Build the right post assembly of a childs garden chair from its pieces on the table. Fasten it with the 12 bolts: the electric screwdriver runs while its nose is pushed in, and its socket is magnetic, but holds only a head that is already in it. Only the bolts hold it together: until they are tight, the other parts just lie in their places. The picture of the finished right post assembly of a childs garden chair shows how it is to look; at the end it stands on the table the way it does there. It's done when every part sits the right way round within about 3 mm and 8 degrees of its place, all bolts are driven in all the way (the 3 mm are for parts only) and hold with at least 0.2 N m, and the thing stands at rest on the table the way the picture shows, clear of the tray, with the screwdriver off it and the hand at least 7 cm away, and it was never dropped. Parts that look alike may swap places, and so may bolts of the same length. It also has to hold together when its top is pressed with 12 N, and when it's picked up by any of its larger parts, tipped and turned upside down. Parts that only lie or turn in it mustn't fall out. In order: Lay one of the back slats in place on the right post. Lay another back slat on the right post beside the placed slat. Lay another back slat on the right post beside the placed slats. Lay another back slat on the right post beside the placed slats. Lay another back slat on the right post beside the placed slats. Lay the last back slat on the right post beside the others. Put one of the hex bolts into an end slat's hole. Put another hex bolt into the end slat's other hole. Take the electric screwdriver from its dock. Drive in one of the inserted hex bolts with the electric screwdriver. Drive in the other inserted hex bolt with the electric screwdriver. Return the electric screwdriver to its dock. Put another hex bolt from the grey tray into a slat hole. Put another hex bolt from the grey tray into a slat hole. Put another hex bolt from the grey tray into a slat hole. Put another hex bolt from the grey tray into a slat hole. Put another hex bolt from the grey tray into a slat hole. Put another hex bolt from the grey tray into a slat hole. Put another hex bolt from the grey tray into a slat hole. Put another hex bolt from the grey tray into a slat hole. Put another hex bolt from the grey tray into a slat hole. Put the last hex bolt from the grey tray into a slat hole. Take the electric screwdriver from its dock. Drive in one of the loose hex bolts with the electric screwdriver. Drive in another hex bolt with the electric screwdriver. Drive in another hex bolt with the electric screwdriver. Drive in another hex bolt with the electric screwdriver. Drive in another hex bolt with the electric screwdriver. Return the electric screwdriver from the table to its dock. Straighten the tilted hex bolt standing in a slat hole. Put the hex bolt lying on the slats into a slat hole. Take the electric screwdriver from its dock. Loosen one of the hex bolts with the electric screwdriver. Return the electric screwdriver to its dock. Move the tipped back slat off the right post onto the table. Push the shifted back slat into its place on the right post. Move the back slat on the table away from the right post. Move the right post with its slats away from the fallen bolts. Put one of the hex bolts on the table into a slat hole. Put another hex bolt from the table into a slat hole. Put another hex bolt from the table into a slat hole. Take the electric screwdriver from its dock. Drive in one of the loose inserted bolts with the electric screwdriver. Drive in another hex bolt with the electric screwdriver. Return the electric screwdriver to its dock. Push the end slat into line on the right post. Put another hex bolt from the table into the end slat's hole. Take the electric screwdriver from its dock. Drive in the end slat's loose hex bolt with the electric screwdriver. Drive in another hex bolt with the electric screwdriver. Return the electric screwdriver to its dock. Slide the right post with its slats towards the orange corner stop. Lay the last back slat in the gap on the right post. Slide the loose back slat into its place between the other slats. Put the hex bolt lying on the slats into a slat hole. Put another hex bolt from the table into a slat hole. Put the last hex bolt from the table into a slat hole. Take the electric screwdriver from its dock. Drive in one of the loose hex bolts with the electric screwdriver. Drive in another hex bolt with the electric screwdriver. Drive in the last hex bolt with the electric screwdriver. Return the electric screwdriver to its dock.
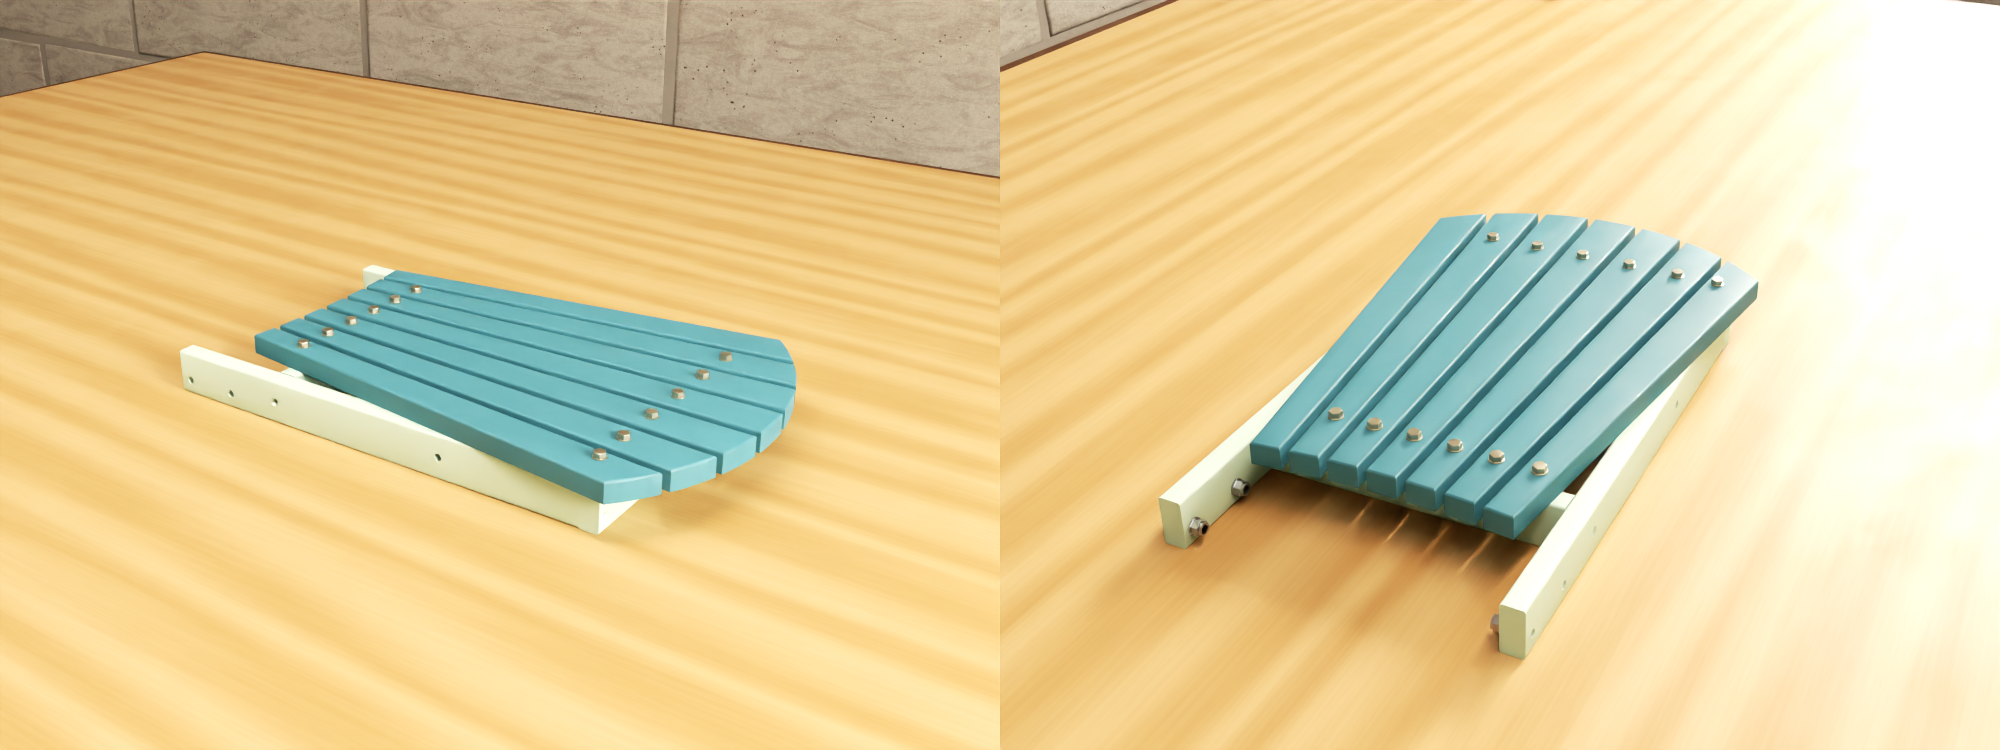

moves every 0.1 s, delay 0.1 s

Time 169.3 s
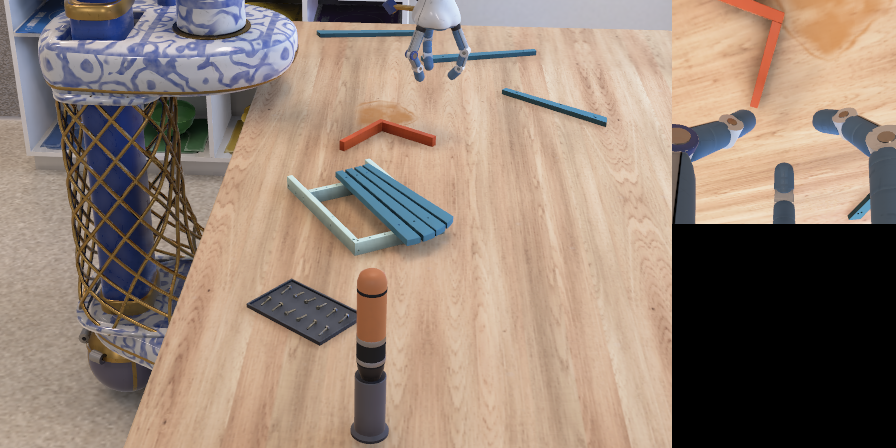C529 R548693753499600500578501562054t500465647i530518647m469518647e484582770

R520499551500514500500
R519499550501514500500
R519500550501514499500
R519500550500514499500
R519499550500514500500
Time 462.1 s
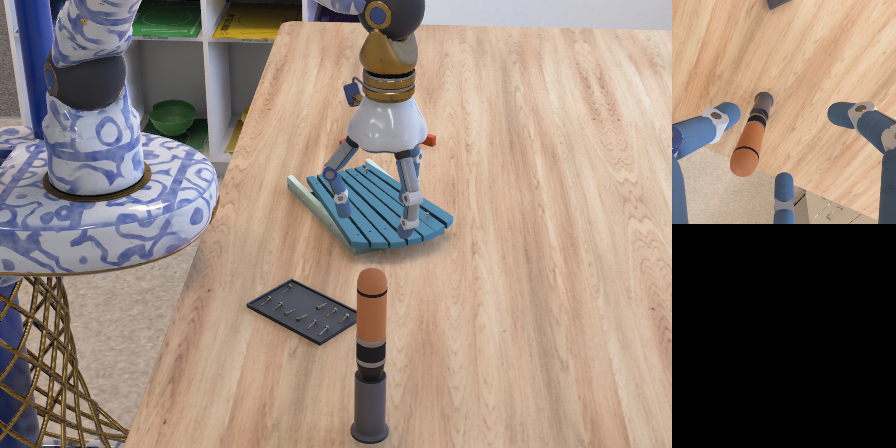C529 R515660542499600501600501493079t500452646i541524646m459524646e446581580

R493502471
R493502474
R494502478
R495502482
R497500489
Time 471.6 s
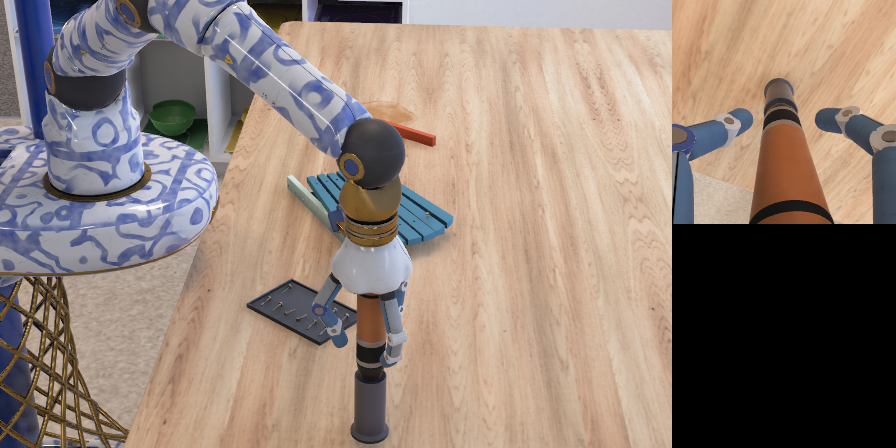C529 R512691525502600508600499492058t500463647i532518646m468519646e449598564

R500499500
hold
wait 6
R500501500
R500503500t500501500
Rt500507500i495497500m505497500
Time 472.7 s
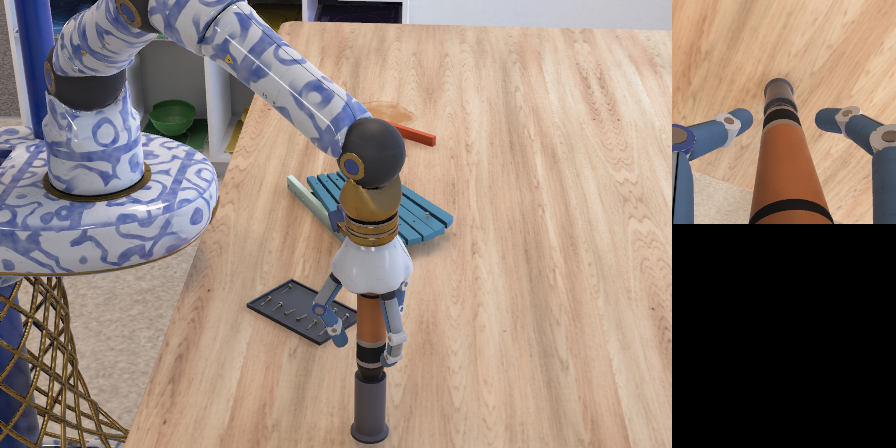C529 R512691525502600508600499492058t500463647i532518646m468519646e449598565

Rt500512500i490495500m510494500
Rt500512500i490495500m510494500
Ri490494500m510494500
Rt500501500i496498500m504498500
Ri496498500m504498500
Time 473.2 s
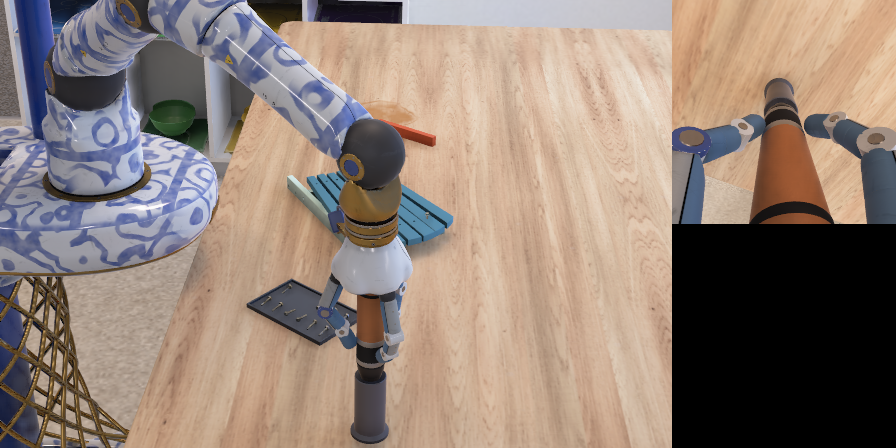C529 R512691525502600508600499492036t500474647i522513646m478513646e449598564

Rt500508497i493496497m506496497
Rt500518493i482489491m517490491
Rt500525488i473484483m525485484
Rt500525487i472484482m526485483
hold
Rt500524488i473483482
Rm524485484
hold
hold
hold
hold
hold
hold
hold
hold
hold
hold
hold
hold
Ri473482482
hold
hold
hold
hold
hold
hold
hold
hold
hold
hold
hold
hold
hold
hold
hold
hold
Ri473482481
hold
hold
hold
hold
Rm523484484
hold
hold
hold
Ri474481481
Rm523485485
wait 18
Rm523484485
hold
R500495501
R500486501
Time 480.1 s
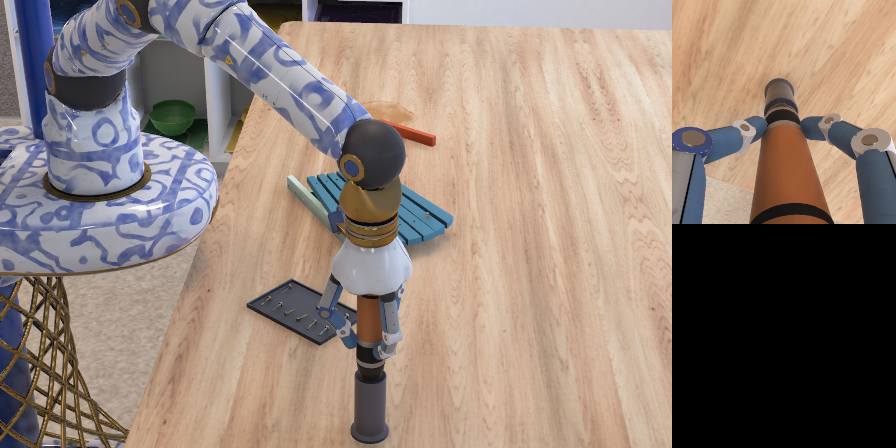C529 R512691525502600508600499492029t500476646i520512646m482510645e449598565

R500474500
R500464500m523485485
R500457500i474480481
R500452501
R503455509
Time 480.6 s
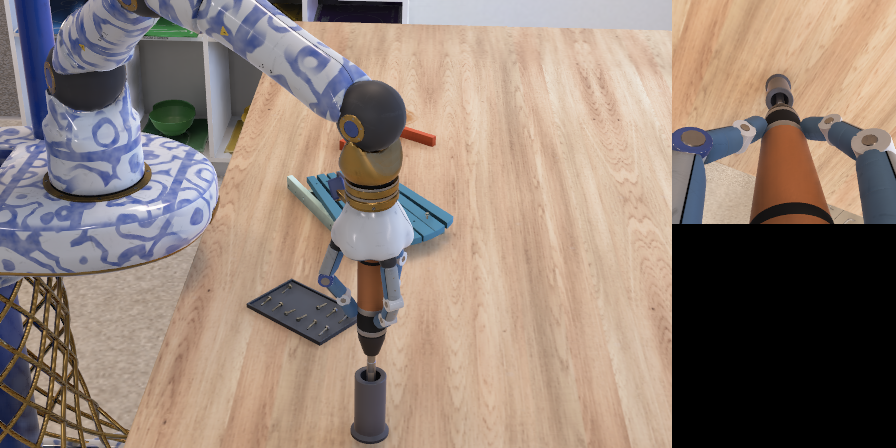C529 R512676525502600507600498492029t500476646i520512646m482510645e447592569

R507463521
R510476535
R512489544
R513497548
R514501550
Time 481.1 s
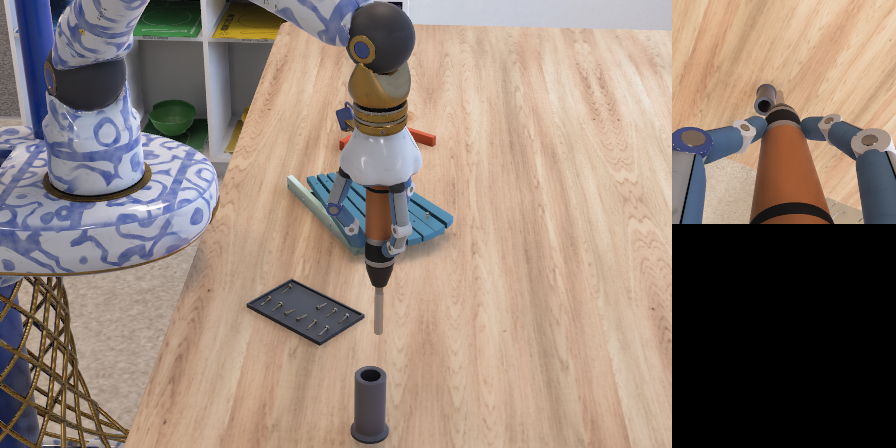C529 R515663540502600507600498492029t500476646i520512646m482510645e446582579

R513502550
R513502550e502491516
R514501550501499500500
R515501550
R515502550
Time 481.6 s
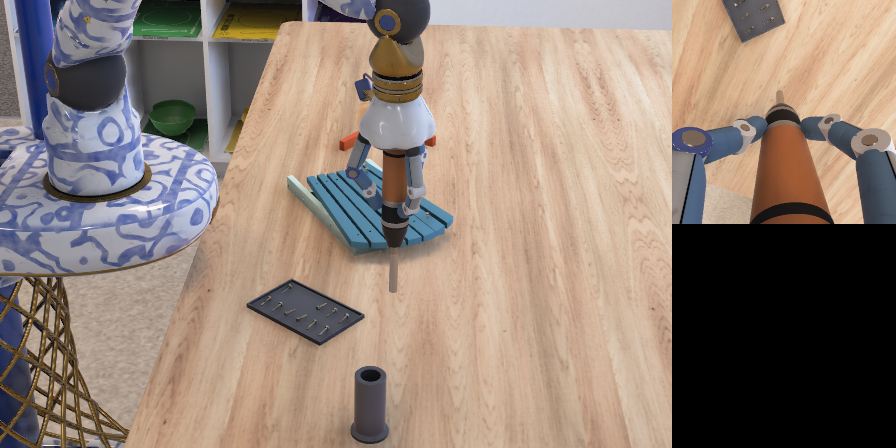C529 R521664567502600507600499493029t500476646i520512646m482510645e447577589

R514502550
R514502550
R514502549
R514502549
R513503550i474479480
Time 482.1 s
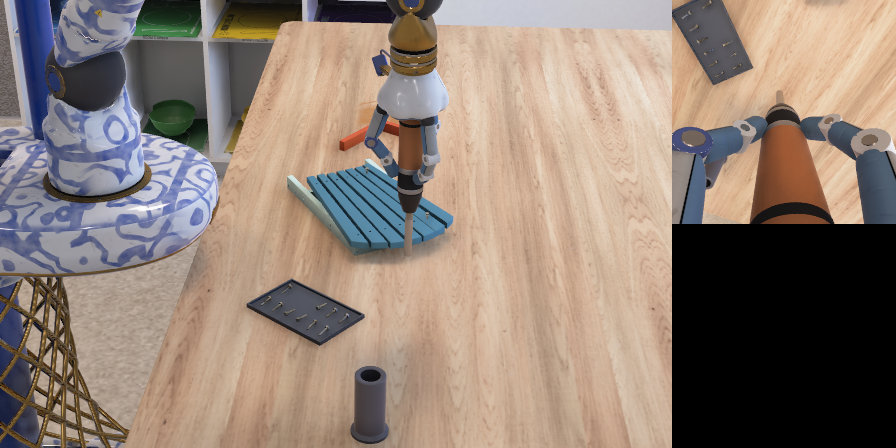C529 R527666591502600508600499493029t500476646i520512646m482510645e450575596

R514503550
R514502550
R514501549
R514502548e516506511
R513502545
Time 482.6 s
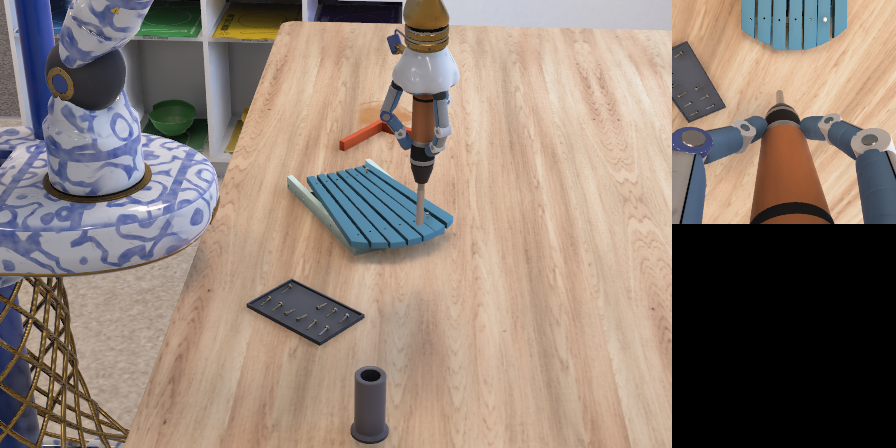C529 R533668617502600508600499493029t500476646i520511646m482510645e456576605

R512502541501500500500
R510504537m523486485
R509508532
R507512525
R505514520
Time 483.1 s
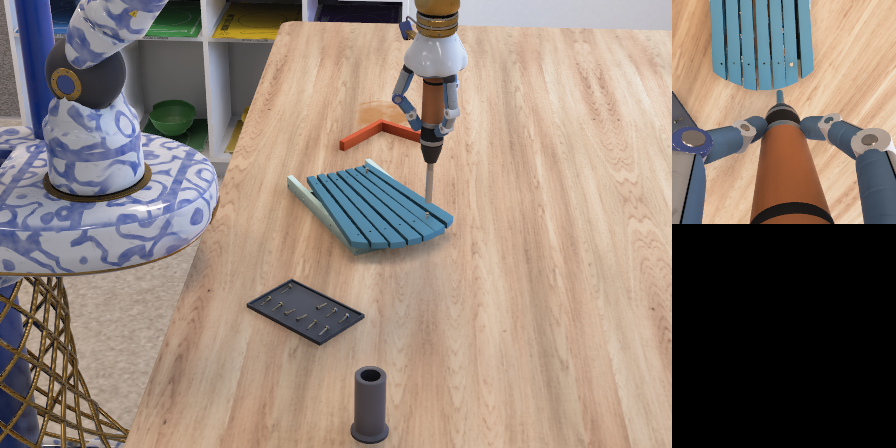C529 R538672639501600508600499493029t500476646i520511646m482510645e465581612

R503514515
R503512512500500500500
R502508507
Rm523486486
hold
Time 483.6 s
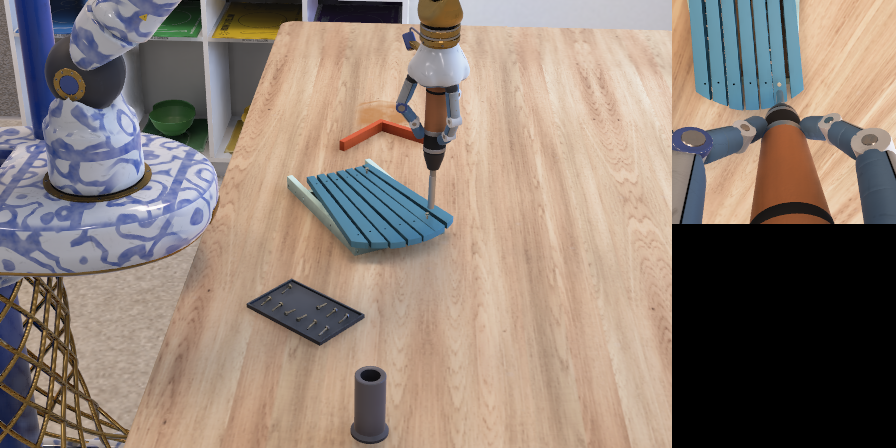C529 R540678646501600508600500493029t500476646i520511646m482510645e468584615

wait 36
Ri473480479
hold
hold
hold
hold
hold
hold
hold
hold
hold
hold
hold
hold
hold
hold
hold
hold
hold
hold
hold
hold
Rm523487486
hold
hold
R499499501
R497502504
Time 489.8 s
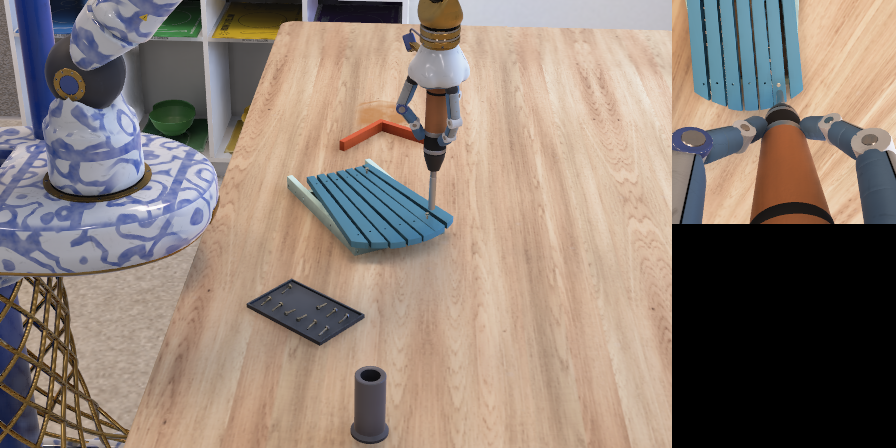C529 R539679646501600508600499493029t500476646i520511646m482510645e468583615

R496505506
R497505505
R498503503
R499501501
R499500500
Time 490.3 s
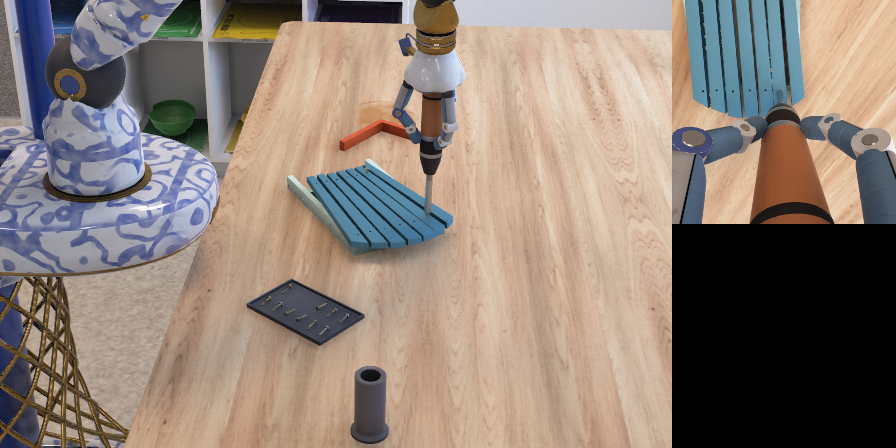C529 R538681648501600508600499493029t500476646i520511646m482510645e469584616

R500500500
R499500500
hold
hold
hold
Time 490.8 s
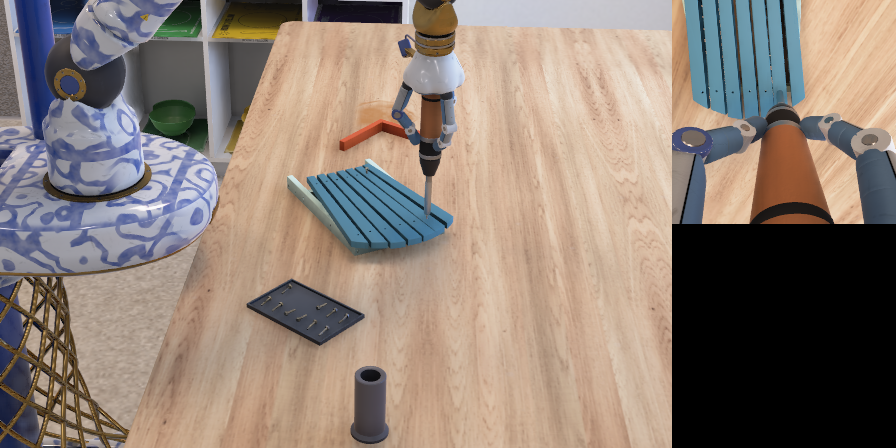C529 R538682648501600508600499493029t500476646i520511646m482510645e469584616

hold
R500499500
hold
R500500500
R500502500
